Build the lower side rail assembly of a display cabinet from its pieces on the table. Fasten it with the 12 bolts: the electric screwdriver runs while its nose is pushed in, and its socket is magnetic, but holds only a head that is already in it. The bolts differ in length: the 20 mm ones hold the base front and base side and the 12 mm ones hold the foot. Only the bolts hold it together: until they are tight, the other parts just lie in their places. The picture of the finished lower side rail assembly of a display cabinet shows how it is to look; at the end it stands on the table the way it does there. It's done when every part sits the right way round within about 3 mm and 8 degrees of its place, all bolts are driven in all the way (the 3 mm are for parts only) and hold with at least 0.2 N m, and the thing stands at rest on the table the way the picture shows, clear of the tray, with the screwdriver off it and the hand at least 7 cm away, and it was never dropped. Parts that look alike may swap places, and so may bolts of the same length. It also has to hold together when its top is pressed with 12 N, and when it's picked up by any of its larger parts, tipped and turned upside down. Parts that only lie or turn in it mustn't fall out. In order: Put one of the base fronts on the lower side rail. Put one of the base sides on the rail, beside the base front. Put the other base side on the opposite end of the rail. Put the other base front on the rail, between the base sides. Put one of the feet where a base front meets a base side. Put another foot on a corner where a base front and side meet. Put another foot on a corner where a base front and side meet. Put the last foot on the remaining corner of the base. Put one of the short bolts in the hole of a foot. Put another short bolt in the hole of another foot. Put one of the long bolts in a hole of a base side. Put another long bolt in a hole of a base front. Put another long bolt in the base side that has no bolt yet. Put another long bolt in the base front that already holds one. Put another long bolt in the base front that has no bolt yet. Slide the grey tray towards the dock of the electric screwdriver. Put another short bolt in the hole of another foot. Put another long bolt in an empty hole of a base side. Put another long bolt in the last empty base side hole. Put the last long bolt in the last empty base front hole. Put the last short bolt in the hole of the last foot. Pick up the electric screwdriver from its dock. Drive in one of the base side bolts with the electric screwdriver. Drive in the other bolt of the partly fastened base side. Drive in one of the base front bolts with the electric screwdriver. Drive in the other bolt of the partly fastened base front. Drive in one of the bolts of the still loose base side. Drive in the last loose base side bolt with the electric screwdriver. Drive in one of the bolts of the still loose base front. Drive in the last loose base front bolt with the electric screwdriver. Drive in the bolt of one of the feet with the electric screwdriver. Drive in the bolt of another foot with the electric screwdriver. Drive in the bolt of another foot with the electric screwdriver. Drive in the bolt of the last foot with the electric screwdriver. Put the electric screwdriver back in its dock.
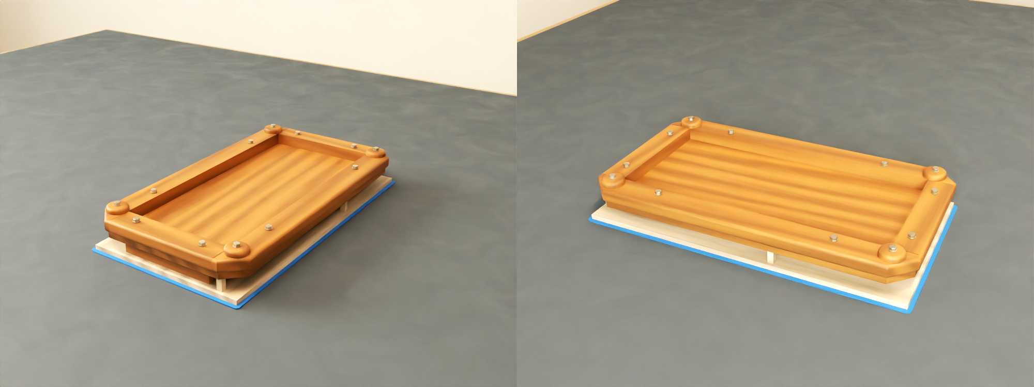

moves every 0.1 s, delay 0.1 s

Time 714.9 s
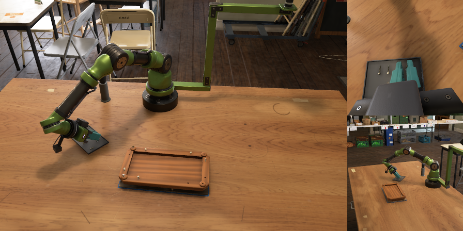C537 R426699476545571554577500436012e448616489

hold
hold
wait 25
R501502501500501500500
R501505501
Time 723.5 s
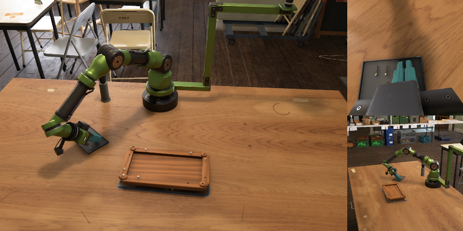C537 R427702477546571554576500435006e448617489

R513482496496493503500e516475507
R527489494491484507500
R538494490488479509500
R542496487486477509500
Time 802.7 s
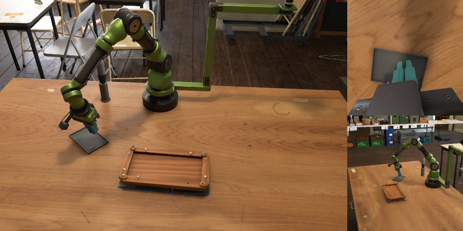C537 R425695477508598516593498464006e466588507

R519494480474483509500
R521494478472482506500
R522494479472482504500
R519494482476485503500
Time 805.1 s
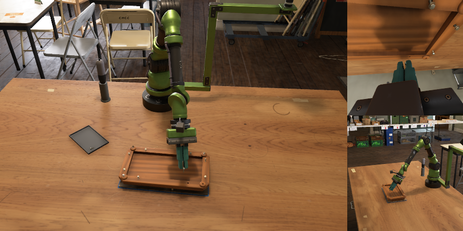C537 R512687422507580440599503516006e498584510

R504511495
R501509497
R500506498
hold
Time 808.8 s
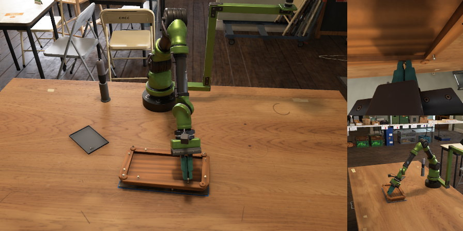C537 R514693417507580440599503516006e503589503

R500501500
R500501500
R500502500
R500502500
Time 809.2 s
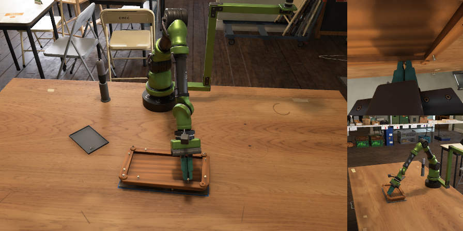C537 R514694417507580440599503516006e504590503

R500502500
R500502500
R500502500
R500502500
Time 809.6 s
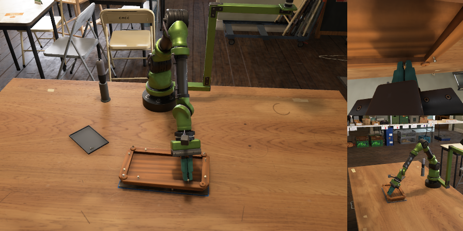C537 R514695417507580440599503516006e504590502

R500502500
hold
hold
hold
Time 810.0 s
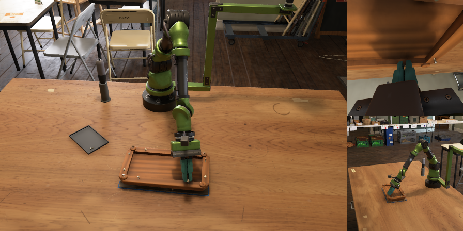C537 R514695417507580440599503516006e505591502

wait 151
R500500500500500500514
R500500500500500500505
hold
hold
hold
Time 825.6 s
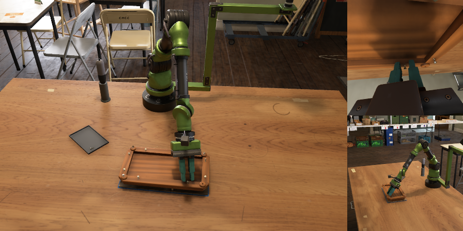C537 R514695417507580440599503516011e505591502

hold
R500498501
R499489504
R494482507499501496500
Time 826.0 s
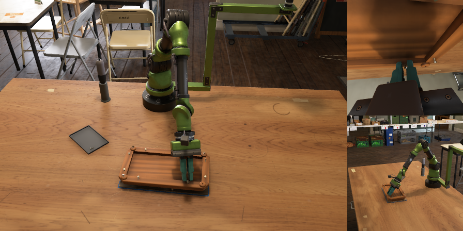C537 R514693418507580440599503516011e503589503

R480490506496503486500
R469500504494504477500
R468497505495503473500e449500497
R472490508497501473500
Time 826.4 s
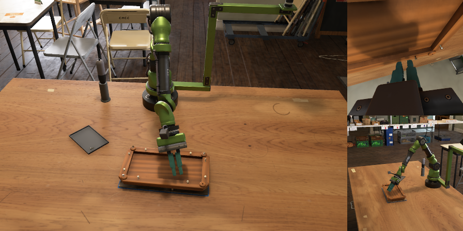C537 R504690419523572435597479512011e490587504

R473485513500499477500
R470482517503496482500
R468483520508495487503e484495514
R464489522514496493500
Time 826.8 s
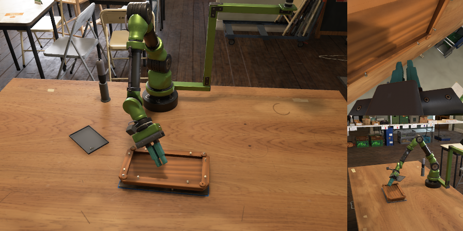C537 R491683425547562438585449513011e473586507

R461495523520496497500
R456501524526497499500
R452505526531498502503
R451507526534499503496
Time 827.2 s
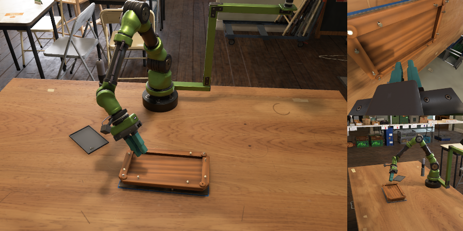C537 R473682436553577464582443498014e470586509

R450508526534501503500
R451510526532503503500
R452511525530505503506
R451512525529507503500
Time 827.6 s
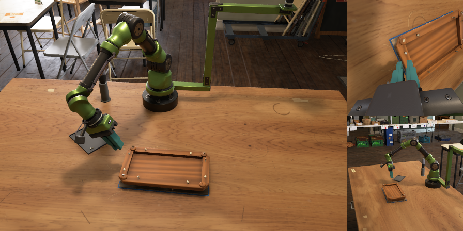C537 R449686448548587509584457465010e463597496

R452512525529509503500
R457511524528513502500
R463511521526517501500
R471510518522521500500
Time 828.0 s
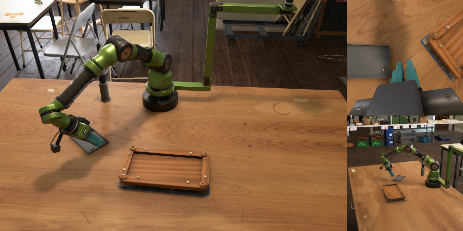C537 R429691458550579535575482436010e452615488

R479509515518522500500
R486510511514519500500
R492511508510514500500
R498511505505507500500
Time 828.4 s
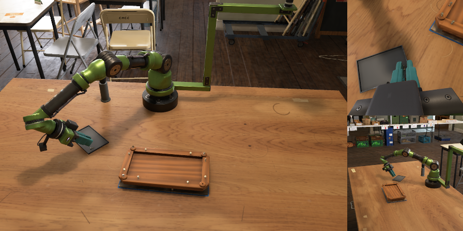C537 R422695463560571536553499415010e444625487

R502511503
R503508502
R502505501
hold
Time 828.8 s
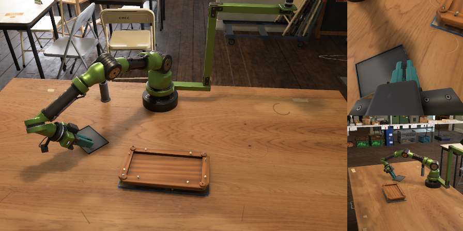C537 R423699464560571536551500414010e444626486

hold
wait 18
R501502500500504500500
R503505501500508500500
R503506502500507500500
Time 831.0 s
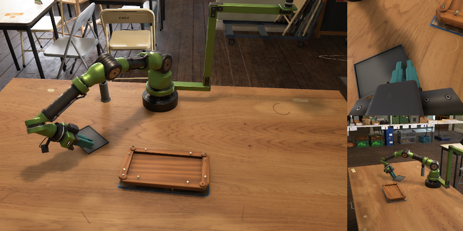C537 R423700464562571534548500412010e445626486

R502505501
R501504500
R500503501
R499501501
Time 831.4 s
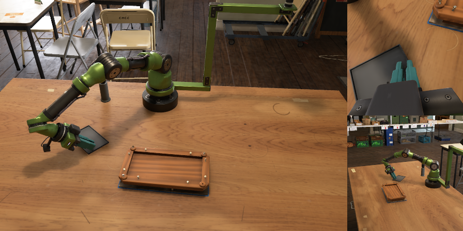C537 R424702465563571531544500410010e445626486

R499500502
hold
R499501501
hold
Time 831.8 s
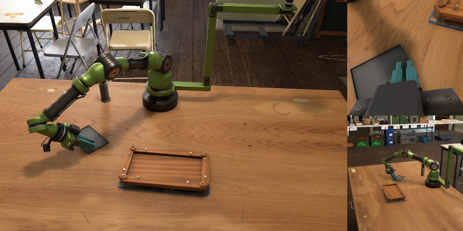C537 R423702466563571531544500410010e444626486

R500502500
R500503500
hold
R500501500
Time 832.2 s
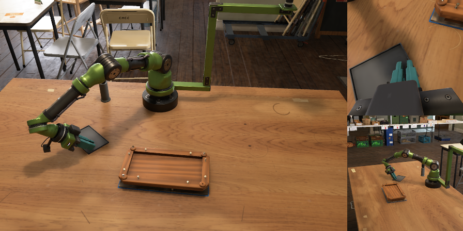C537 R423703466563571531544500410010e444626486

R500501500500500500490
hold
hold
hold
hold
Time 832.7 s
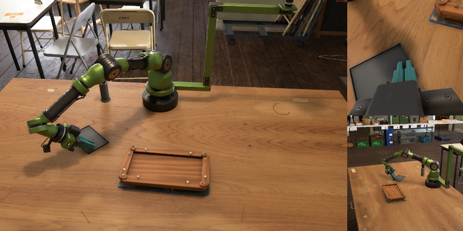C537 R423703466563571531544500410006e444626486

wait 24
R500499500
R501491500500499500500
R504481498499497501500
R514479493497489505500
R524482488495480509500
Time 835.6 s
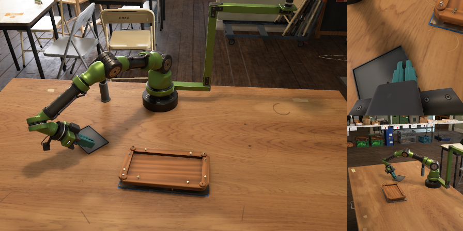C537 R425698465561573533548500412006e449620486

R531484484493475511500e544466496
R534485481492473512500
R535486480491472511500
R535487480489472509500
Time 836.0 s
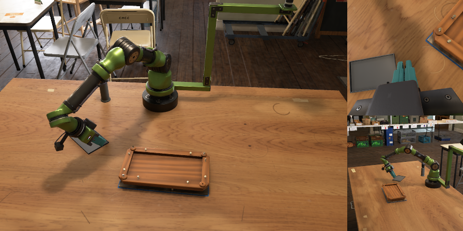C537 R439691458533585541578501437006e469606486

R535489479488472508500
R535491478488472507500
R536493478487472506500
R537495478486473504500
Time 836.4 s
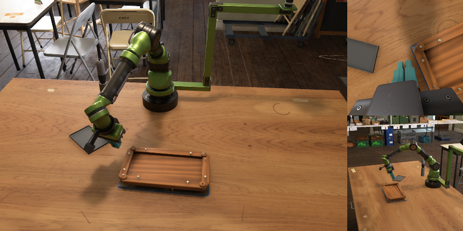C537 R455686449505594533597503476006e485595493

R538496477485473502500e516483519
R539495477485472501500
R539494476485472499500
R540495476486472497500
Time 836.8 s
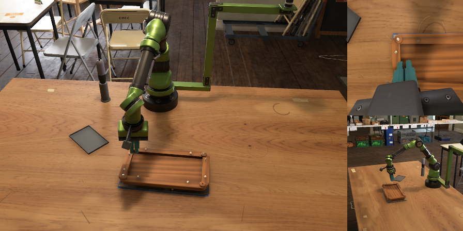C537 R470684440494599513599505512006e490590499

R541497477486472496500
R542499477486473495500
R543501477487473493500
R542503478488472491500
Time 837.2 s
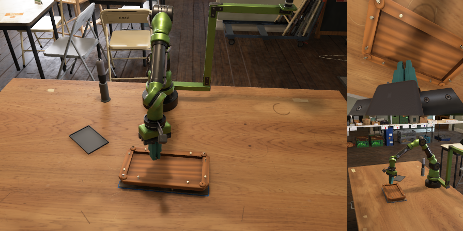C537 R492683429502599487582506556006e492587504

R542504478489472490500
R543505479490473489500
R540506481491475489500
R535507484493478489500e482515482
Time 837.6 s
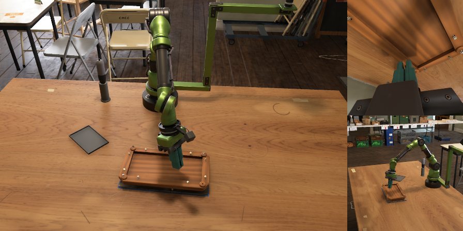C537 R511685420524594477553507585006e488591498

R526509488495484492500
R517512492497491495500
R510513495499496498500
R505511497
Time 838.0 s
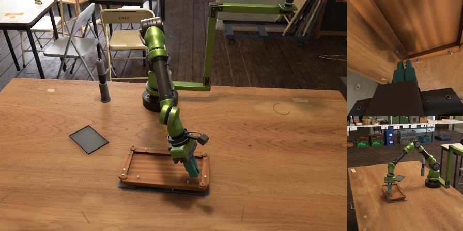C537 R521689416538590478535508593006e484595493

R502508499
R501504500
R501502500
R500501500
